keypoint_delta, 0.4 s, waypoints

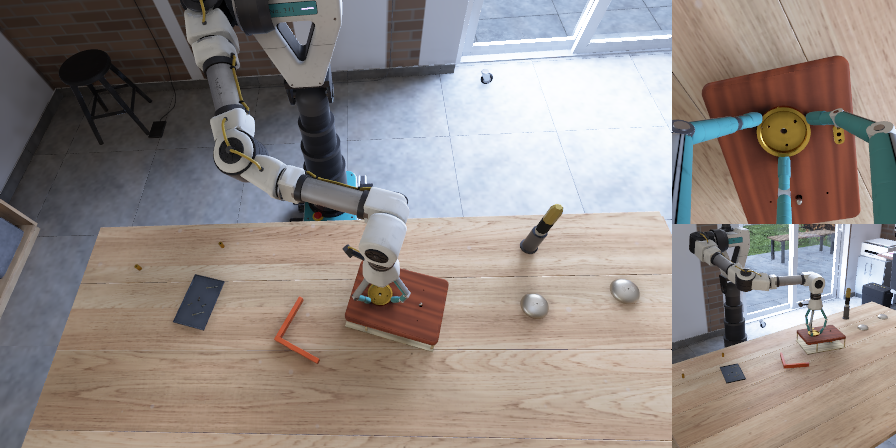R 29 963 344, 0 100 0, 86 0 51, 58, tips 0 -35 199, 31 18 199, -31 18 199. Base. Camera 1808, -8 86 50, 100 9 0

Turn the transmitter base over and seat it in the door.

R499500500523500514480500489t500507499i489493498m510494498 B500500500
